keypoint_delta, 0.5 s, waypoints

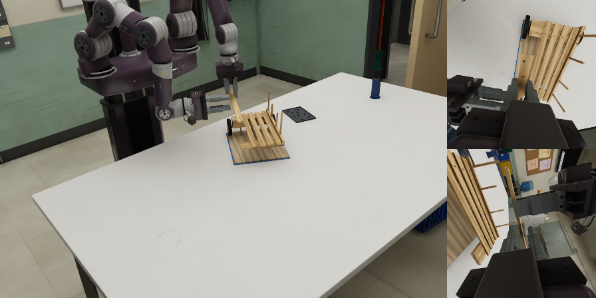R -34 572 1434, 99 0 11, 0 -100 0, 28. L -14 564 1490, 1 100 -1, 99 -1 11, 18. Base. Camera 794, -4 47 88, 100 8 0

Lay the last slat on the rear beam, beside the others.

R518499503499503498500503499 L500500499495500501504500502 B500500500
